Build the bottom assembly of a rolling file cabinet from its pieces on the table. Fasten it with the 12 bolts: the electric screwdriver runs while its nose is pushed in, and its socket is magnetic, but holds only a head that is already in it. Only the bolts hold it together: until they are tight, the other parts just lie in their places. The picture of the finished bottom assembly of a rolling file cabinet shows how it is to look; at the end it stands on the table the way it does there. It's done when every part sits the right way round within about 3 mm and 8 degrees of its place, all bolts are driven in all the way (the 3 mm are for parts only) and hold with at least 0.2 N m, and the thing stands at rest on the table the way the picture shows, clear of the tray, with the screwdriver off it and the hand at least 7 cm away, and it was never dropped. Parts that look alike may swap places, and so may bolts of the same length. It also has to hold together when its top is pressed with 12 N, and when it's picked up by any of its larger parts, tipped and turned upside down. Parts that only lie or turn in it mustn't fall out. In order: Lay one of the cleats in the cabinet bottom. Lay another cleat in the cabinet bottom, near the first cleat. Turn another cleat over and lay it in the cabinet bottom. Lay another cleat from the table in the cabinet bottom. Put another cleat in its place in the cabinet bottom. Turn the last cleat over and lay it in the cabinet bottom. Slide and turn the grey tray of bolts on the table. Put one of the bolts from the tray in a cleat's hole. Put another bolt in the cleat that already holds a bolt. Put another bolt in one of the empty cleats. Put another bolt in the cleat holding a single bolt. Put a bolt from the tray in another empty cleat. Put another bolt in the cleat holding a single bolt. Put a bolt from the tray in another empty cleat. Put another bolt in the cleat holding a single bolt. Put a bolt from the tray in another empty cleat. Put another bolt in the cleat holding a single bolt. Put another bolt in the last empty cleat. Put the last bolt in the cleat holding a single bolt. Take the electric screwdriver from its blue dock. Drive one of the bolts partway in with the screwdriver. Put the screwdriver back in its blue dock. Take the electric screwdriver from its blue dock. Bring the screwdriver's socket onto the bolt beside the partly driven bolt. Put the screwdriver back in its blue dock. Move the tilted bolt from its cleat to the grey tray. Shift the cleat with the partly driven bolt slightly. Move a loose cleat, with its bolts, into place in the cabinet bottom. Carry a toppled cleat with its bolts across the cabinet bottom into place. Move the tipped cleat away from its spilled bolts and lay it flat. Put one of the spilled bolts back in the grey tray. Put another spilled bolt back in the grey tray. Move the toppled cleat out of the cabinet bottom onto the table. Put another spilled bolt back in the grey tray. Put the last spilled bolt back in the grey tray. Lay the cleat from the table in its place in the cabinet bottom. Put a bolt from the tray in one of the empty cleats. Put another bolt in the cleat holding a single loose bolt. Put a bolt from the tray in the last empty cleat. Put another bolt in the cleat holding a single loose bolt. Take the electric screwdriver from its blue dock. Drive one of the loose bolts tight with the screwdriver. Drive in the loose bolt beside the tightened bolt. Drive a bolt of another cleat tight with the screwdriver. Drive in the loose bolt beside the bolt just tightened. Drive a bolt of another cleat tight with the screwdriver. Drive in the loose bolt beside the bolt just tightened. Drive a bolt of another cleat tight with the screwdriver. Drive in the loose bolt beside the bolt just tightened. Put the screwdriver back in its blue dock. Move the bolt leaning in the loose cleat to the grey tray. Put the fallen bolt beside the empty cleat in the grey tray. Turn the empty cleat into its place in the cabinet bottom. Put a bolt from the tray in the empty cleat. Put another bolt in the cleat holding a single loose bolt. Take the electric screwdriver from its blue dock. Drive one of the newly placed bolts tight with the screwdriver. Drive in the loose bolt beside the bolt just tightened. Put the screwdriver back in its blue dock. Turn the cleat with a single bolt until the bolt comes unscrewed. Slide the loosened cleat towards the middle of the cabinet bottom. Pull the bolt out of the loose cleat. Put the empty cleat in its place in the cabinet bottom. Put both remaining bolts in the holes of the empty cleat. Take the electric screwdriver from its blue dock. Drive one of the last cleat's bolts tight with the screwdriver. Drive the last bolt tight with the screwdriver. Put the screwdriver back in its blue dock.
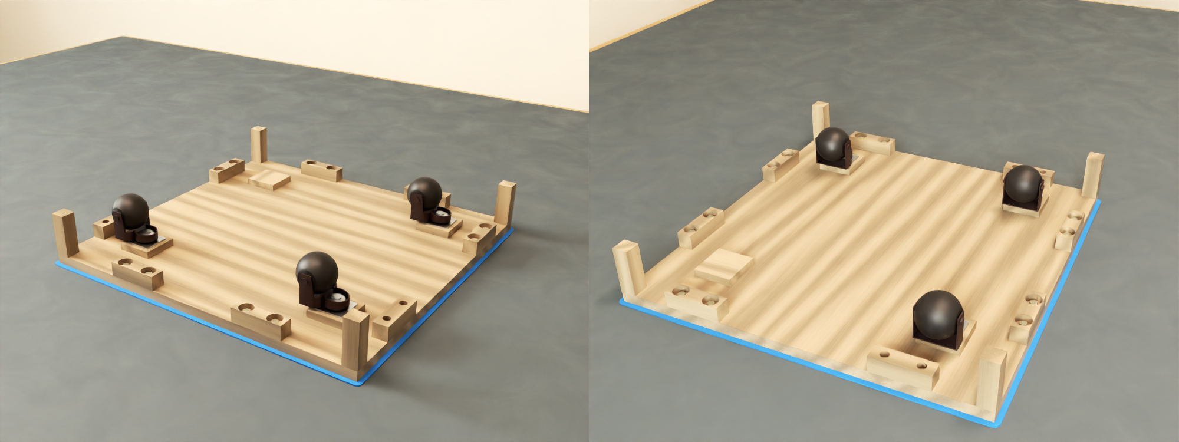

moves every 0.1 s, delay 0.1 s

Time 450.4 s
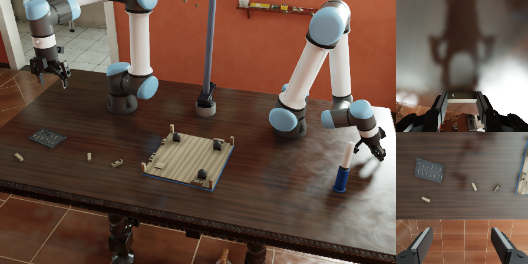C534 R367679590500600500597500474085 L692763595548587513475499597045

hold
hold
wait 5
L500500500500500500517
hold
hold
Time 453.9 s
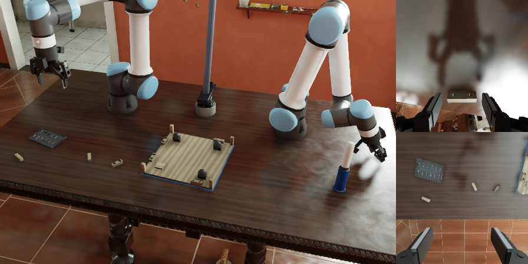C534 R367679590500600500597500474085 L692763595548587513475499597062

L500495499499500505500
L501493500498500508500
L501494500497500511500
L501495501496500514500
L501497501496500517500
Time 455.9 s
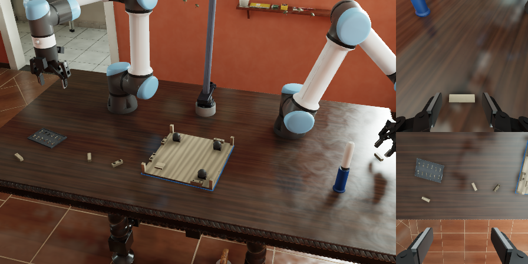C534 R367679590500600500597500474085 L695757596437576484475500597062

L503500501495500519500
L502500501495500517500
L501500501496500515500
L501500501497500512500
L501501500498500508500
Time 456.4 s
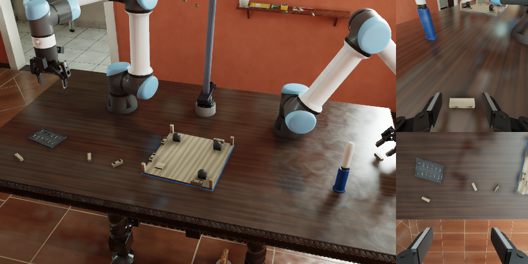C534 R367679590500600500597500474085 L696757596418553479474500597062

L501501500499500505500
hold
hold
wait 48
L499501500
L499504500499501500500
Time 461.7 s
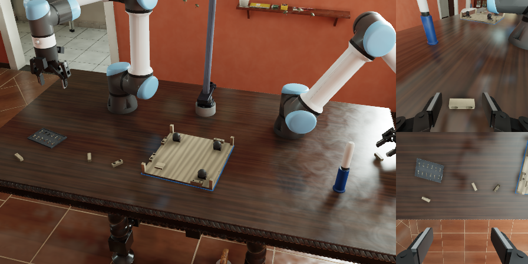C534 R367679590500600500597500474085 L696757596416550478474499597062

L499507500
L499510500
L500510500
L500510500
L501508500
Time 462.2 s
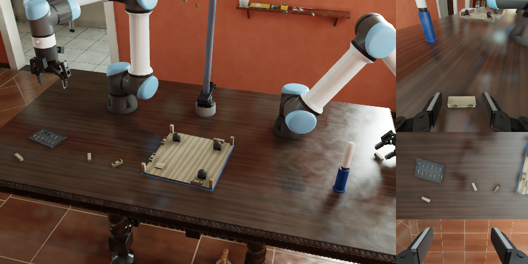C534 R367679590500600500597500474085 L696761596416549479475500597062

L500505500
L500502500
L500501500
L500501500500500500472
L500500500
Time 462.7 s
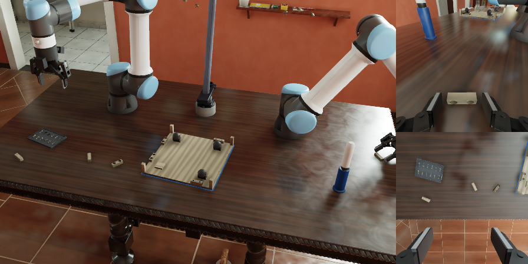C534 R367679590500600500597500474085 L696763596416549478475500597062

hold
hold
hold
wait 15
L500498500
L500495500
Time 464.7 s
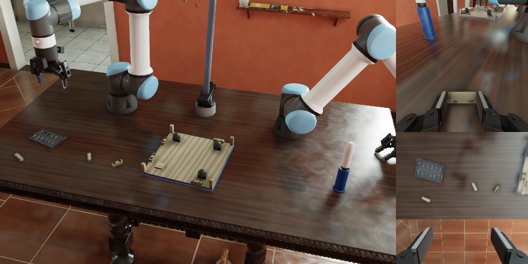C534 R367679590500600500597500474085 L696763596416549479475500597045

L497490500501501499500
L492486499501503498500
L483481498501506496500
R500500500 L473478498501508494500
L465475497501511492500
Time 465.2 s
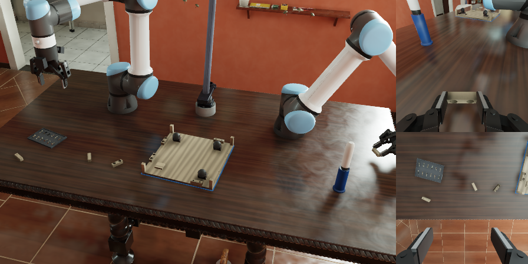C534 R367679590500600500597500474085 L689755596417554485483500598045

L459474497501514491500
L455476498501515490500
L453479499501515489500
L451484499500515489500
R500500500 L451488499499514490500
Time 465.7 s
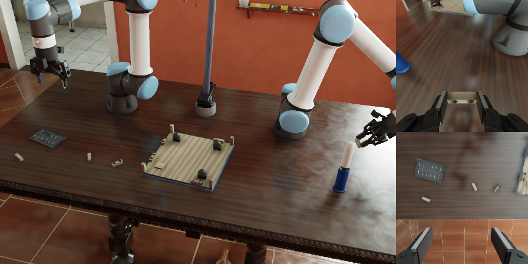C534 R367679590500600500597500474085 L665743595428570507509500600045

L450493500499514490500
L449497501498515489500
L448501502497515490500
L448502503497514490500
L449501502496514490500
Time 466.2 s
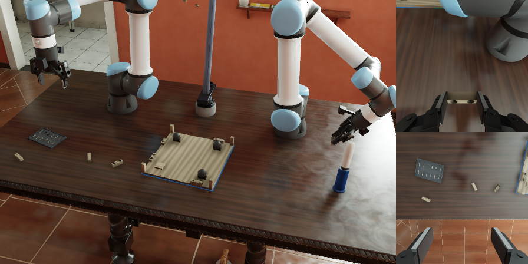C534 R367679590500600500597500474085 L637742596447582521536500593045

L449498501496514490500
L449498501495514491500
L448498502494514492500
L448500501494514493500
L447501500494514493500
